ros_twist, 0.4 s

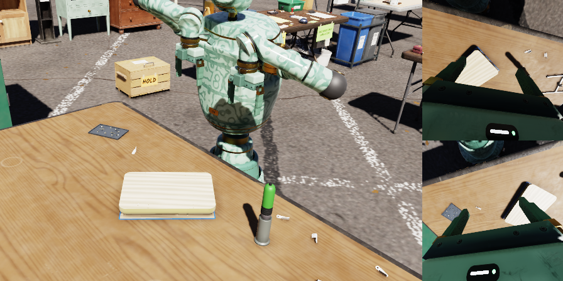R 344 53 332, 0 0 -100, 0 100 0, 110. L 341 337 320, 0 0 -100, 0 100 0, 110. Base. Camera 1292 1187 849, -61 -64 -47, -74 67 6

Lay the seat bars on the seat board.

right_twist: {linear: {x: 0.000, y: 0.000, z: 0.000}, angular: {x: 0.00, y: 0.00, z: 0.00}}
right_gripper: {position: 0.110}
left_twist: {linear: {x: 0.000, y: 0.000, z: 0.000}, angular: {x: 0.00, y: 0.00, z: 0.00}}
left_gripper: {position: 0.110}
cmd_vel: {linear: {x: -0.015, y: 0.144}, angular: {z: -0.100}}
